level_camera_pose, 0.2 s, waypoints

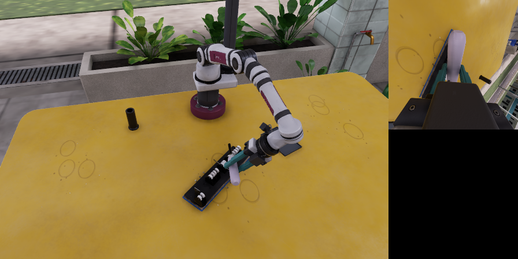R 109 728 597, -61 79 12, -77 -62 17, 29. Camera 860, -2 68 73, 100 2 0
R527682399439579512423438517029

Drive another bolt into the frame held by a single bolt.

R533685396449585507414449497000
